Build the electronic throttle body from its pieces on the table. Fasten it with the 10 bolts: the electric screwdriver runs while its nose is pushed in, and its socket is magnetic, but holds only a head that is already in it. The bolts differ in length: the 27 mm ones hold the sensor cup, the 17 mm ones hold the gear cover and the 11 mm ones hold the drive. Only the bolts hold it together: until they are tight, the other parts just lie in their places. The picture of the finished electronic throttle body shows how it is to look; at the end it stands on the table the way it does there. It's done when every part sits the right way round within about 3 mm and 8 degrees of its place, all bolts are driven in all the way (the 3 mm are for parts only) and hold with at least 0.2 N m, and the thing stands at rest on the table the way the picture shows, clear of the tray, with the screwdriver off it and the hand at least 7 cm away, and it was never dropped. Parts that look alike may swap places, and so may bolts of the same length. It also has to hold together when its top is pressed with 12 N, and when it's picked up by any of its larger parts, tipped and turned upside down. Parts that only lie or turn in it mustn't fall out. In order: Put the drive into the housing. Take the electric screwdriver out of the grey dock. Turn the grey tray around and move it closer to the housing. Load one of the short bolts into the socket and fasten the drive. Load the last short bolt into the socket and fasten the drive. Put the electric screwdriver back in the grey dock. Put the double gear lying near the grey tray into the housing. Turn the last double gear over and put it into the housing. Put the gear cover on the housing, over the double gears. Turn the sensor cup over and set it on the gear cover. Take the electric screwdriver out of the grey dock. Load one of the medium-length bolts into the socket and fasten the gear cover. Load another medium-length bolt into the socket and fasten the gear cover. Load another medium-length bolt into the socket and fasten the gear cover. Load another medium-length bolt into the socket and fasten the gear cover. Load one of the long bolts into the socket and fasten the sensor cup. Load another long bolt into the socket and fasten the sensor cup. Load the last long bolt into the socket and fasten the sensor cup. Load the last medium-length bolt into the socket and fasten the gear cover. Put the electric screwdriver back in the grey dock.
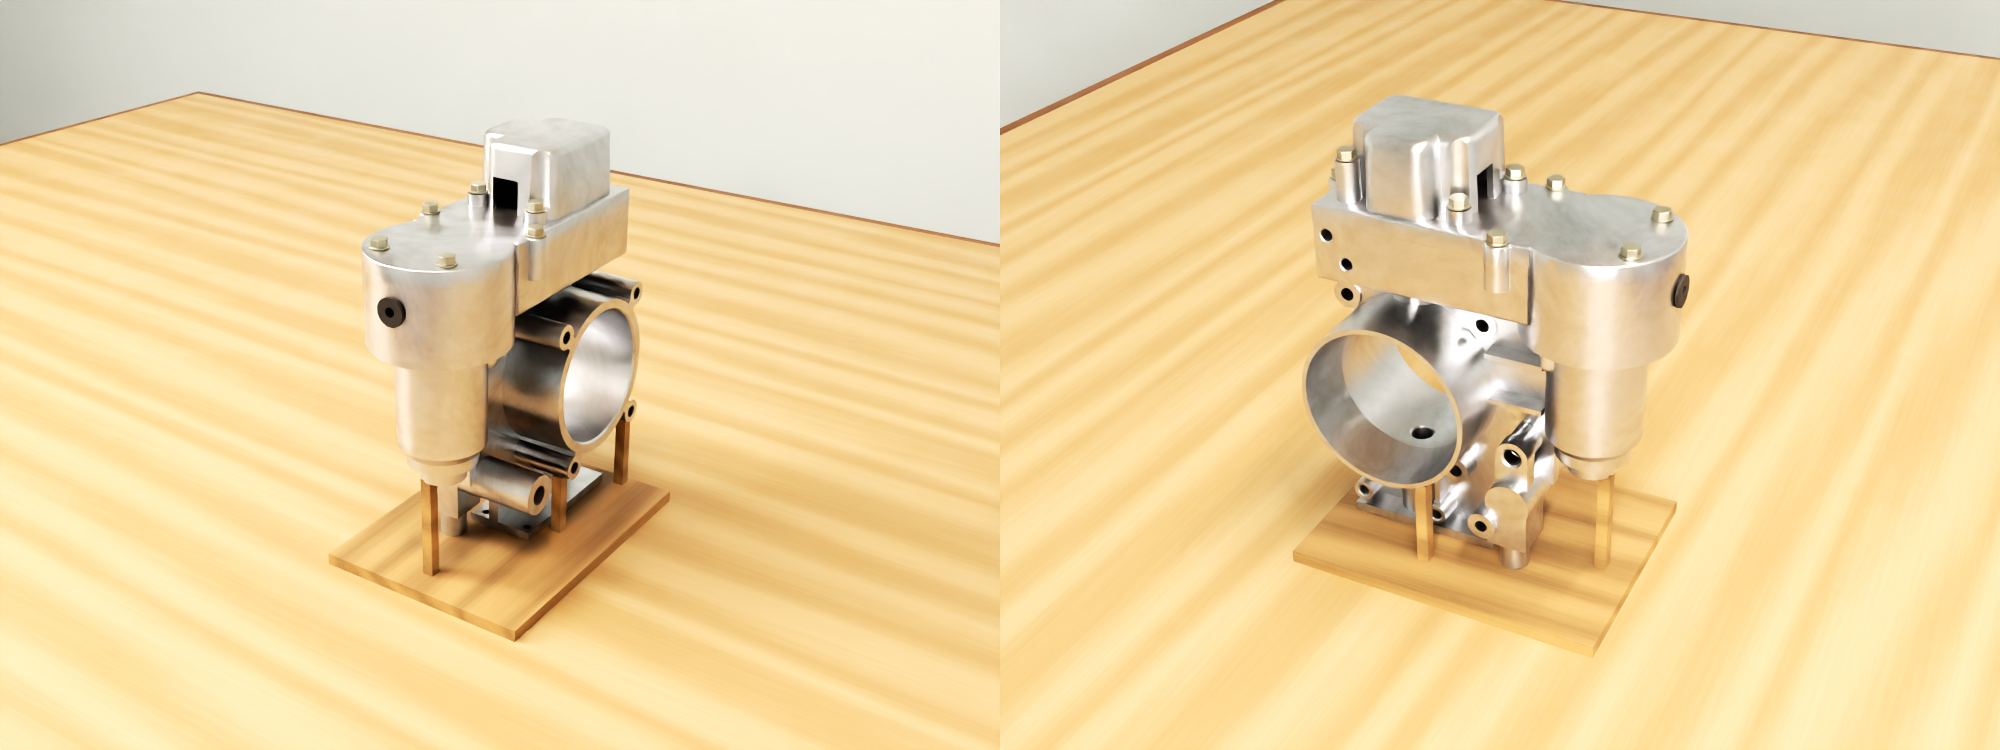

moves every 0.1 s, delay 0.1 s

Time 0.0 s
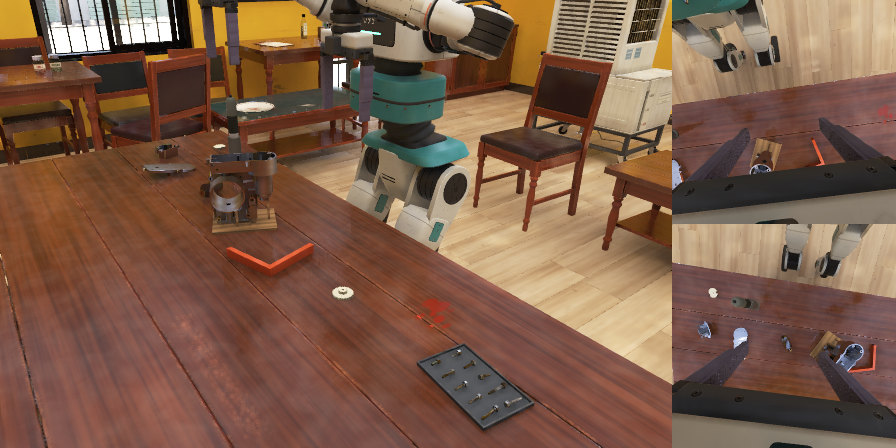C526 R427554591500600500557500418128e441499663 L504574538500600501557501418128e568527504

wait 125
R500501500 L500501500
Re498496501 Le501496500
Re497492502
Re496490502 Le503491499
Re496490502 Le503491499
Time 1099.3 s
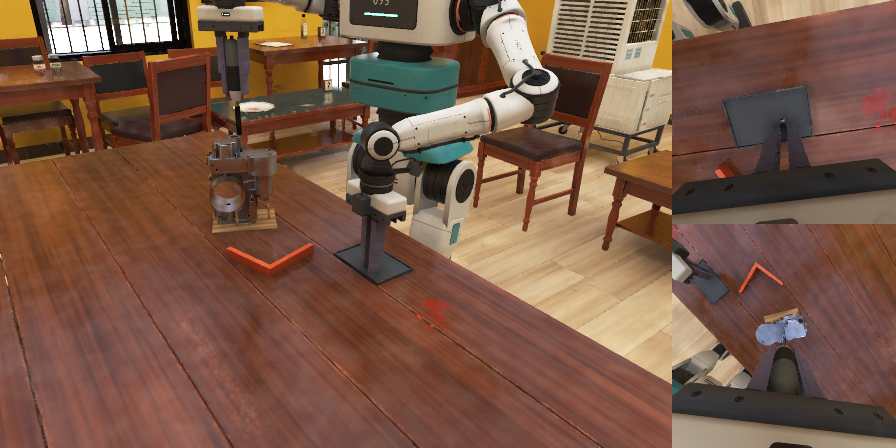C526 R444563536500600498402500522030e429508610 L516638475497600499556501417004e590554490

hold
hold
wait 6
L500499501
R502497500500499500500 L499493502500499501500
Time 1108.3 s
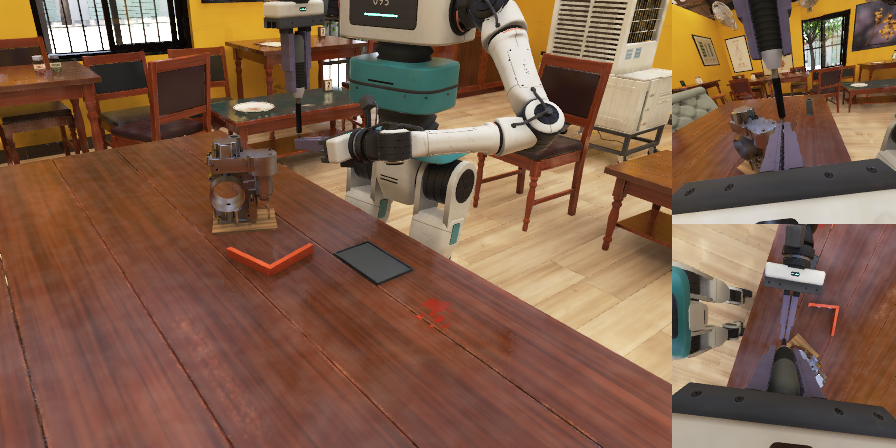C526 R479560532502600499439501420030e439507595 L478589532428519566568499574003e600571503

R499503500500502500500
R500502500500529500500
R500500500500548500500
R500499500500554501500
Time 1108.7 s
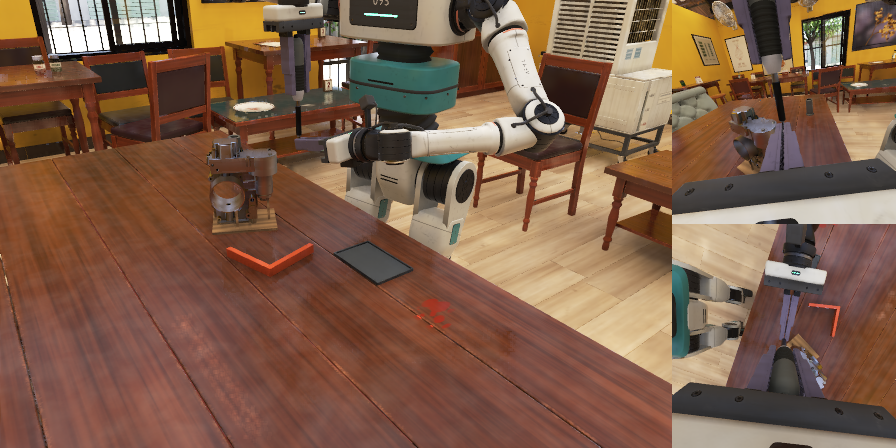C526 R478562532502600499426501432030e439508595 L478589532428519566568500574003e600571503

R500499500500554501500
R500499500500554500500
R500499500499554500500
R500499500500554500500
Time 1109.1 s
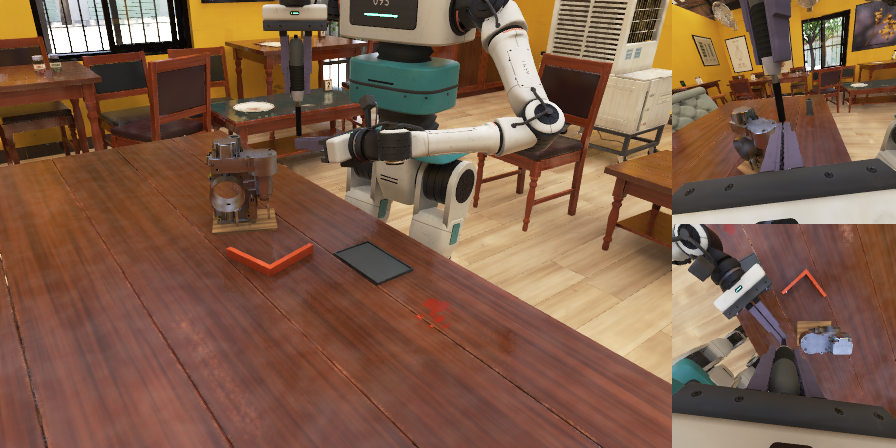C526 R479562531501600498400501509030e439505596 L478589532428519566568499574003e600571503

R500499500500546500500
R500499500500525501500
R501499501
hold
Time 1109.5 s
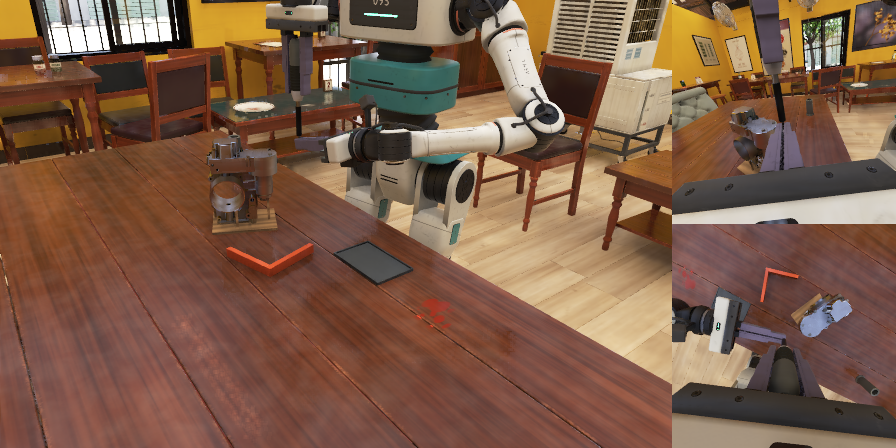C526 R479562531499600498419500558030e439503596 L478589532428519566568499574002e600571503

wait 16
R500500500
hold
hold
hold
L500499500500500500515
hold
hold
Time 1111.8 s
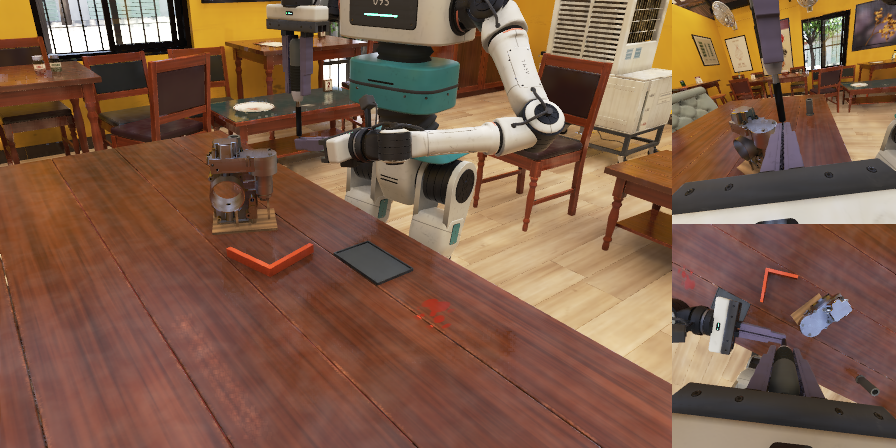C526 R479562531499600498419500558030e439503596 L478589532428519566568499574002e600571503

hold
R500499500
hold
R500497500 L502501499
R499494500 L504500497
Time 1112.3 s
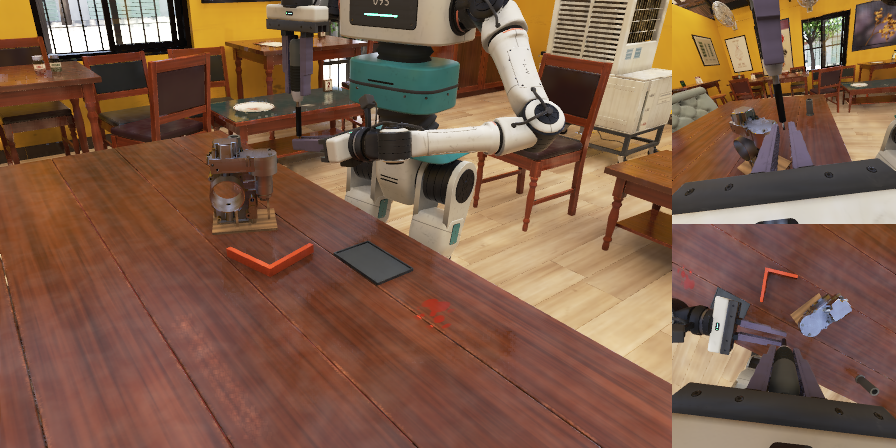C526 R479562531499600498419500558030e439503596 L478589532428519566568500574017e600571503

R495491501500499500500 L508499493499500499500
R488488503500496500500 L516499487497500496500
R478487505500492499500 L523500482493500492500
R467489507500488500500 L529503478488500487500
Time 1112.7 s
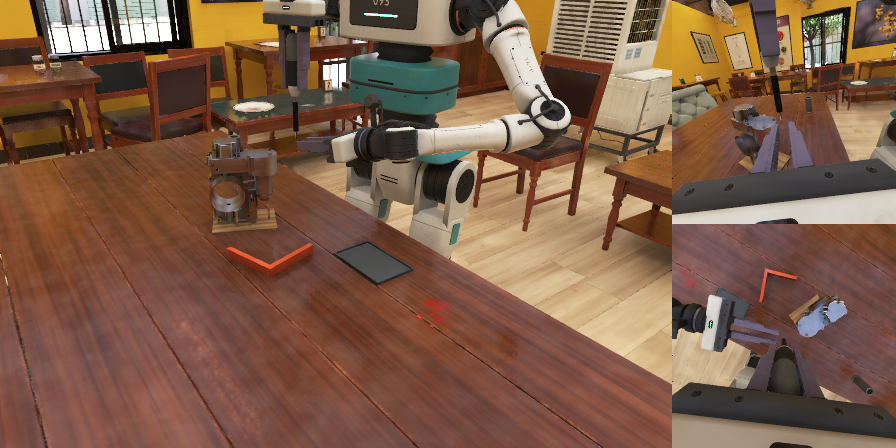C526 R476559532499600498417500556030e439502597 L482589528428522566567499574017e603569501

R460492508500485500500 L534505474485500483500
R456496510500484500500 L539507471482500480500
R458501509500484500500 L541508470481501479500
R465509508500487500500 L542507471481501478500
